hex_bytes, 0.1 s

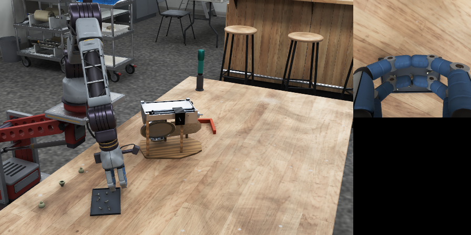R -172 765 1178, 17 99 2, 14 0 -99, 0, tips 18 -6 129, 18 5 129, -18 8 131, -18 -10 131. Base. Camera 825, 1 40 92, 100 -2 0

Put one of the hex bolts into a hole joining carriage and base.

81C7AE7A082D80C722FFF800800800800800800800800800800800800800800800
